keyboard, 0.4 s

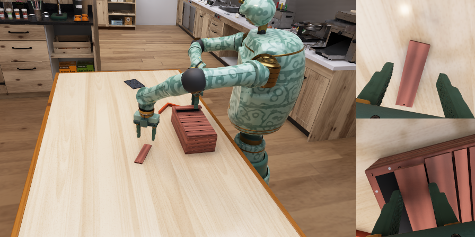R 141 683 1315, 3 100 -9, 23 -10 -97, 37. L -97 739 1070, 0 100 0, 98 0 -21, 61. Base. Camera 1575, 4 51 86, 100 -7 0

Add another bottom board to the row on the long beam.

R> f3 s2 x3
